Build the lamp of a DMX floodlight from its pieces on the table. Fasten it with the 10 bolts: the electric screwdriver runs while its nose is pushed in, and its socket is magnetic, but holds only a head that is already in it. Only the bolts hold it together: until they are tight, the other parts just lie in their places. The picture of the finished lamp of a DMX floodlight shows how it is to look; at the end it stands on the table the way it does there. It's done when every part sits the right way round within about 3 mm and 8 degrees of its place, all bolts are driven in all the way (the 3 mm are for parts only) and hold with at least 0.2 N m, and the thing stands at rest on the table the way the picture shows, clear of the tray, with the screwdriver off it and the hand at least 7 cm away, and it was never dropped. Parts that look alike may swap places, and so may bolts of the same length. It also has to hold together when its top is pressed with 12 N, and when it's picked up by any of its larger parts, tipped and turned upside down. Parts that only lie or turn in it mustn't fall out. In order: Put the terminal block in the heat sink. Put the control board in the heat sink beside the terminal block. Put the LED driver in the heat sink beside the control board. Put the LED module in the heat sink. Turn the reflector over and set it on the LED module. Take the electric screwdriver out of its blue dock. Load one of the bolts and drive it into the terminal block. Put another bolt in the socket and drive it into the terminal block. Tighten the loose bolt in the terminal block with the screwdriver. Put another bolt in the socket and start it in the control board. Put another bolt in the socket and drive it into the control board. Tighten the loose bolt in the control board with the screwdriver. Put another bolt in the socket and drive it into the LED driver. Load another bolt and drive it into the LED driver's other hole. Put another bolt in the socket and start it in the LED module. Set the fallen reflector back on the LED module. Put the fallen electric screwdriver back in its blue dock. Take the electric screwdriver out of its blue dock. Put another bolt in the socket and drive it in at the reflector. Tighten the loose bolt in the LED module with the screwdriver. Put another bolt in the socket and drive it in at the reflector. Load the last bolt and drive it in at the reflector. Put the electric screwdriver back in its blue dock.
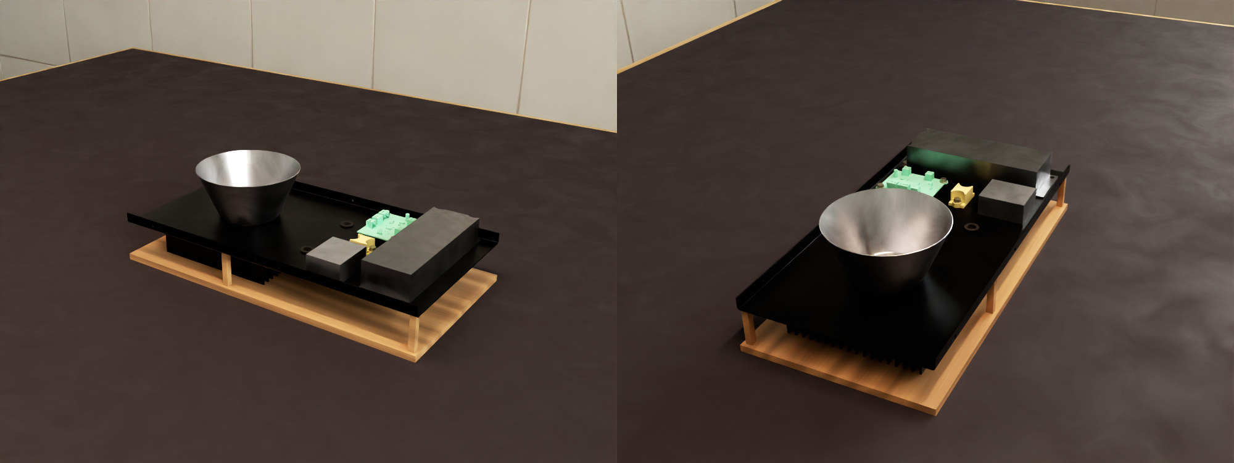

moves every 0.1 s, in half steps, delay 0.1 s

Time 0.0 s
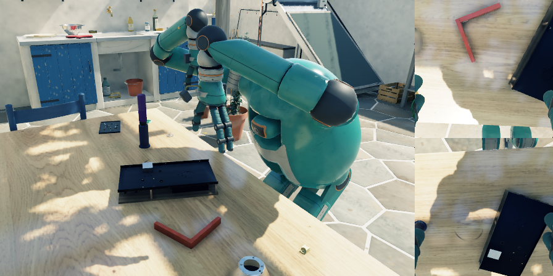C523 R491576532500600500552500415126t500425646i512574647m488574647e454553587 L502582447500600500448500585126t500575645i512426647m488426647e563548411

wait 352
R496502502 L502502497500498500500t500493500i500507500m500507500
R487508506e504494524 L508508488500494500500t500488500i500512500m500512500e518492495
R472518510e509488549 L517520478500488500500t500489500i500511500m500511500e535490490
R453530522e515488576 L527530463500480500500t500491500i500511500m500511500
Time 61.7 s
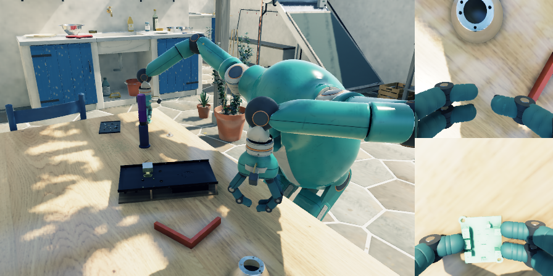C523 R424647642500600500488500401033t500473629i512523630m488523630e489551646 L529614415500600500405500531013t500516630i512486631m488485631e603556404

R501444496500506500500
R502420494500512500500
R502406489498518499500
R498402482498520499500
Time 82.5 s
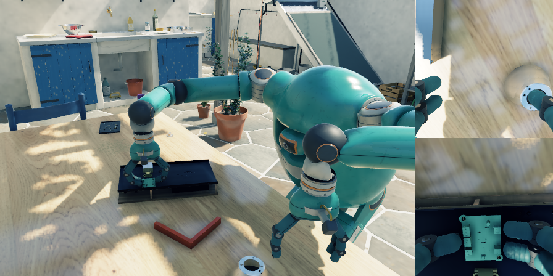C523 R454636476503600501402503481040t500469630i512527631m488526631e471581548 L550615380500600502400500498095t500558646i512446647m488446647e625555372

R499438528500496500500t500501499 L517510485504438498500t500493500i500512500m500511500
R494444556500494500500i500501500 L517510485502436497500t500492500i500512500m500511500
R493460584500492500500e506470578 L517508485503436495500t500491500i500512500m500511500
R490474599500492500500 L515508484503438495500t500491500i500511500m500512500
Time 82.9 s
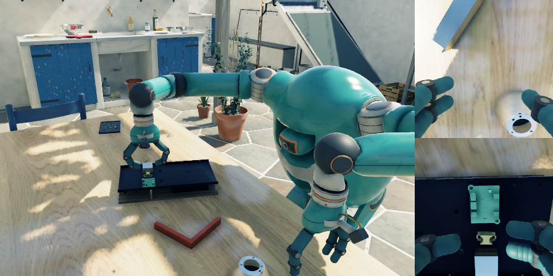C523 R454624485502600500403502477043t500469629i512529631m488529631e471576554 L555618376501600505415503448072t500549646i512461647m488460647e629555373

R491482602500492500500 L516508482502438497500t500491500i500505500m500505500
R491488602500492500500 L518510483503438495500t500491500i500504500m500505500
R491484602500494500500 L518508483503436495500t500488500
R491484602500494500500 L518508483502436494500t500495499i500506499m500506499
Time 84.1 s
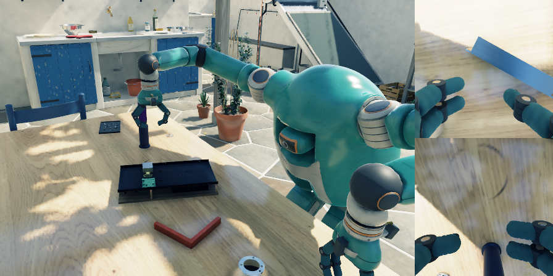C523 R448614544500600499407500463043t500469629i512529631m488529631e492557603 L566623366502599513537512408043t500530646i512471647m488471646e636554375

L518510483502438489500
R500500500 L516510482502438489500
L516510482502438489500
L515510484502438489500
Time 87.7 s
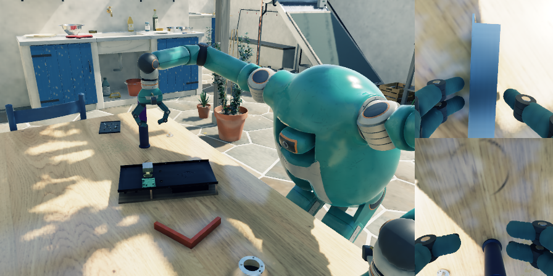C523 R448613546500600500407500463043t500469629i512529631m488529631e494556605 L574638358502598520599500488042t500530646i512471647m488471646e637556375

Lt500495500i500505500m500505500
Lt500495500i500505500m500505500
Lt500495500i500505500m500505500
Lt500495500i500505500m500505500
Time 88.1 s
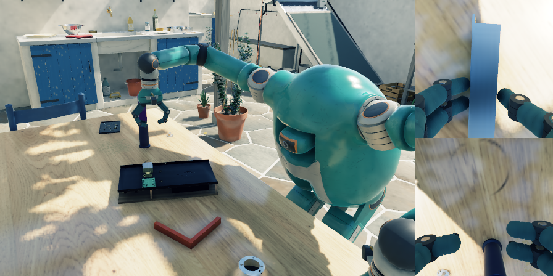C523 R448613546500600500407500463043t500469629i512529631m488529631e494556605 L574638358502598520599500488028t500523646i512478647m488478646e637556375

Lt500495500i500506500m500505500
Lt500495500i500501500m500499500
Lt500492497i500506498m500506498
Lt500482492i500514494m500514495
Lt500474486i500522490m500522491
L500500500498500499500i500523490m500522491
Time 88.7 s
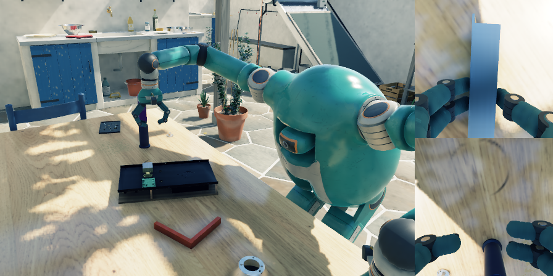C523 R448613545500600500407500463043t500469629i512529631m488529631e494556605 L574638358502598520599500488020t500518645i512481647m488480646e637556375

Lt500474487i500523491m500522491
Lt500475487
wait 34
Rt500495506i500506506m500506506
Rt500484514i500521515m500521515
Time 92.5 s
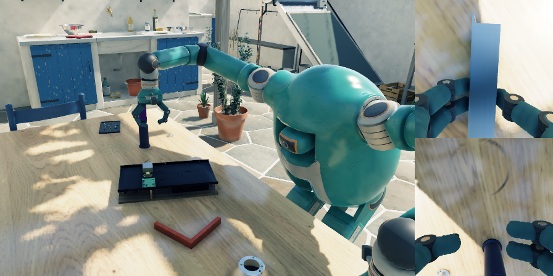C523 R448613545500600500407500463044t500469630i512530631m488530631e494556605 L574638358502598519599500488019t500517645i512481646m488481646e637556375

Rt500470517i500530516m500531516
Rt500464510i500533510m500533510
Ri500521503
Rt500485498i500512499m500512499
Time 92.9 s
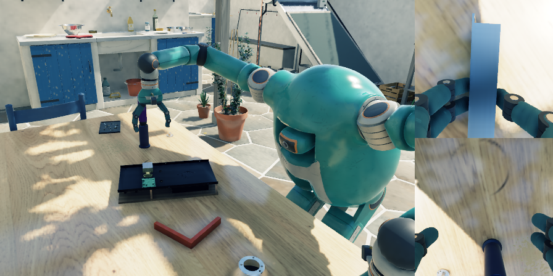C523 R448613546500600500407500463103t500440647i512560648m488561648e494556605 L574638358502598519599500488019t500517645i512481646m488481646e637556375

Ri500506499m500506499
hold
hold
hold
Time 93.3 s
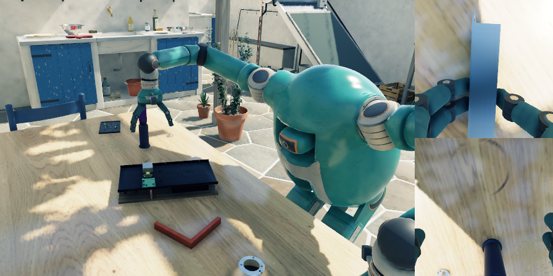C523 R448613545500600500407500463126t500425645i512574647m488574647e494556605 L574638358502598519599500488019t500517645i512481646m488481646e637556375

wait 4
L500494500
L500482500
L499466502502504501500
L499446502502514504500
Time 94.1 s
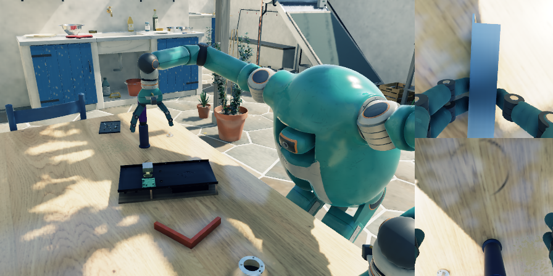C523 R448614545500600500407500463126t500425645i512574647m488574647e494556605 L574638357503598519599500488019t500517645i512481647m488481646e638556375

L496438502504526505500
L494442506506538509500
L494452506508546510500
L493456507507548512500
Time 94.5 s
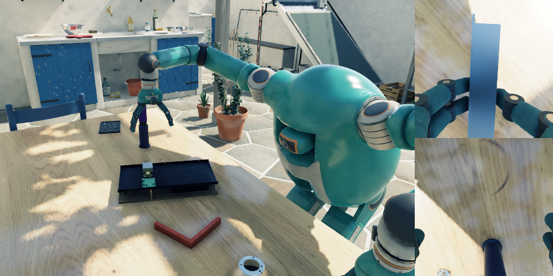C523 R448613545500600500407500463126t500425645i512574647m488574647e494556605 L573626358502598521595504471019t500517645i512481647m488481646e639554376

L491458511508548513500
L488464514508548513500
L485470516507548514500
L481476521507546514500m500522491
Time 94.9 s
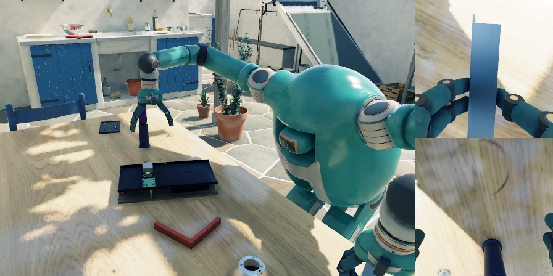C523 R448613545500600500407500463126t500425645i512574647m488574647e494556605 L572617360502597526578515439019t500517645i512481647m488481646e638553376

L478480526507546514500
L476486530507548514500
L476488530507548514500
L474490533506546516500
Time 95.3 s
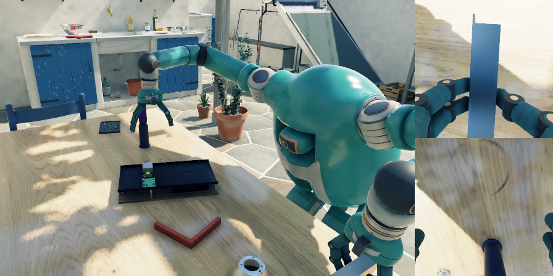C523 R448613545500600500407500463126t500425645i512574647m488574647e494556605 L567614366501595531551526418019t500517645i512481647m488481646e636554375

R501500498500496500500t500507500i500494500m500494500 L473492535508546517500
R504498493498488499500t500513500i500488500m500488500 L473492535508546517500
R510494485496478499500t500512500i500489500 L471492534507546519500
R514492478494468501500t500509500i500490499m500490499 L471494534507546519500e480502494
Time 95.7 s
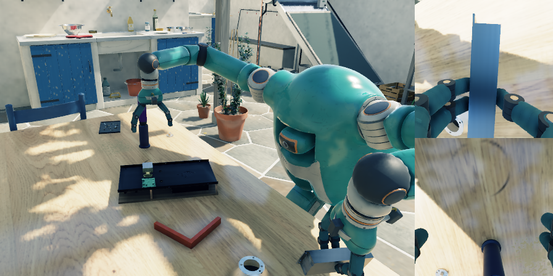C523 R448613545501600499409500459118t500432646i512567647m488568647e494556604 L561612373501594535516534407019t500517645i512481647m488481646e632556374

R517490473492460502500t500506500i500489499m500490499 L470494535507546519500
R522490467489450502500t500505500i500489500m500489500 L470492535507544519500
R525490461488442504500t500505500i500488500m500488500 L473494535509544520500
R526486460490440505500t500506500i500487500m500488500 L471492534507546522500
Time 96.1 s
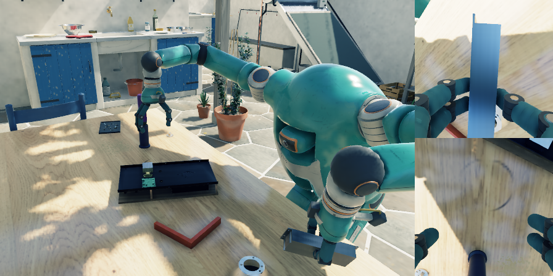C523 R452612539501600494424496435095t500442646i512554646m488554646e494555604 L555611381501592539479538410019t500517645i512481647m488481646e628557372

R526486460488442507500t500507500i500488500m500488500 L471492534507544522500
R525486459488442507500t500508500i500495500m500495500 L471494534507544522500
R523488460487442508500t500509500i500495500m500495500 L474494533506544523500t500475488e476504496
R525488459486440510500t500509500m500496500 L473492535506544523500
